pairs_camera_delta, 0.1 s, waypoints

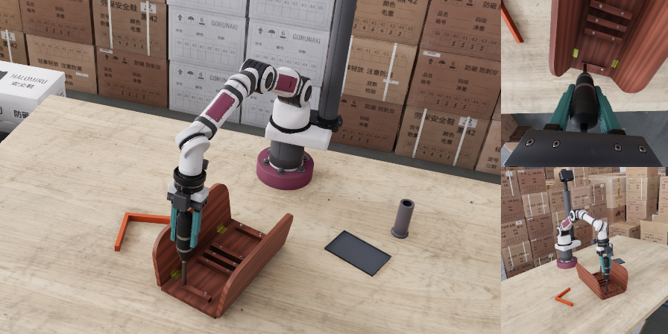R -148 159 1490, -12 86 49, 92 28 -27, 37. Camera 1195, 7 -80 -59

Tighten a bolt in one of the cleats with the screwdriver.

position x=+0 y=+3 z=+2 rotation rx=-0.4 ry=+0.1 rz=-0.4 grip=-9
